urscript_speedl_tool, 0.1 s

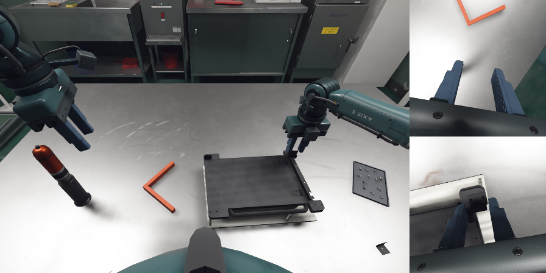R 293 469 431, 0 100 0, 100 0 7, 30. L -246 279 289, 16 99 5, 26 0 -96, 40. Base. Head 0 44. Camera 1327, 0 69 72, 100 0 0

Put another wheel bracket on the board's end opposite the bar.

speedl(in_tool([0.001, 0.000, -0.092, 0.00, 0.00, 0.00]), a=5) # right
rq_move(186) # right
speedl(in_tool([0.000, 0.000, 0.000, 0.00, 0.00, 0.00]), a=5) # left
rq_move(163) # left
set_base([0.000, 0.000, 0.00])
set_head([0.00, 0.00])
